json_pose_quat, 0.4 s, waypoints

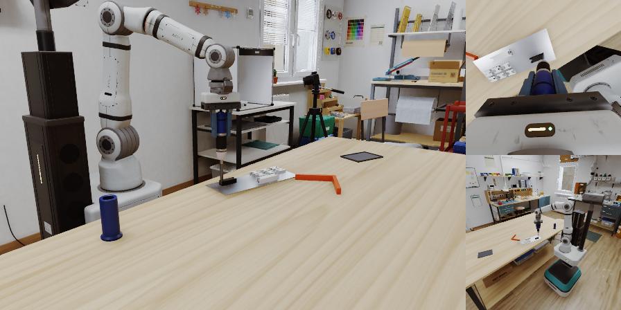R 180 -374 936, 0 0 -100, -87 49 0, 33. Base. Camera -617 -1092 1147, 74 62 -25, 64 -76 0
{"arm": {"position": [0.180, -0.374, 0.936], "rotation": [0.002, 0.504, -0.864, 0.001], "gripper": 0.033}, "base": [0.000, 0.000, 0.000]}

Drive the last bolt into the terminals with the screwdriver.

{"arm": {"position": [0.180, -0.374, 0.932], "rotation": [0.000, 0.504, -0.863, 0.001], "gripper": 0.000}}
